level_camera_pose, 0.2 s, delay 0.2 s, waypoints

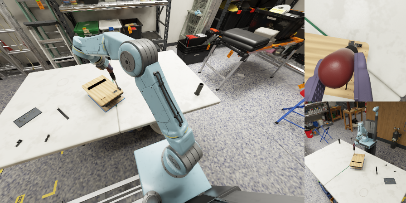R -266 377 571, 24 85 46, 93 -6 -36, 34. Base. Camera 674, 0 78 62, 100 0 0
R433594393524585546593494464034 B500500500

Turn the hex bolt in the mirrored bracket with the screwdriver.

R433595392523586545593494463025
